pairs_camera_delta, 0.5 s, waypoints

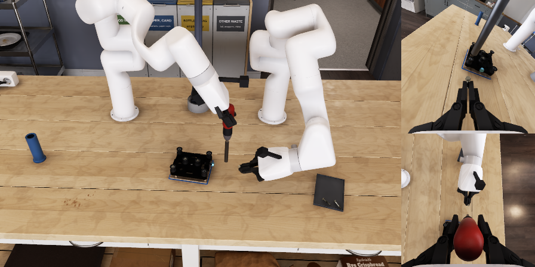R 83 -54 1061, 51 69 52, -4 62 -78, 34. L 155 117 1197, -91 20 37, 2 -86 50, 3. Camera 936, -1 -78 -63

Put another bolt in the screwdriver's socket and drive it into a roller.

R: position x=+2 y=+0 z=-2 rotation rx=-0.2 ry=+0.1 rz=+0.0 grip=-34 | L: position x=-42 y=-2 z=-1 rotation rx=-2.5 ry=-2.0 rz=+2.6 grip=-3
